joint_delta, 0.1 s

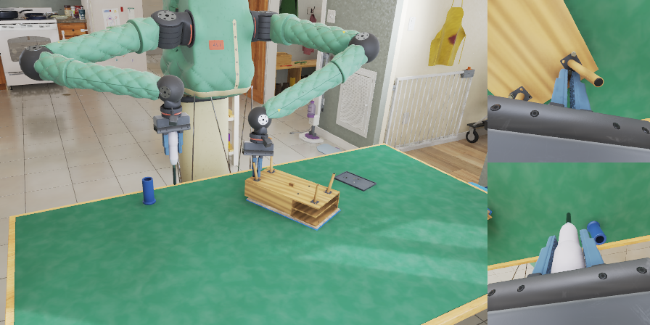R joints 65 73 -74 123 -101 87 50, 608 -403 232, 0 0 -100, -1 -100 0, 35. L joints 89 19 -119 111 64 -58 83, 632 -92 92, 19 -13 -97, -35 -93 6, 6. Torso joints 766. Base. Camera 1829 -773 766, -81 42 -42, 45 89 2

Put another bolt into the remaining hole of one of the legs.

R500500500500501501500466 L499499499499497499502494 B500500500
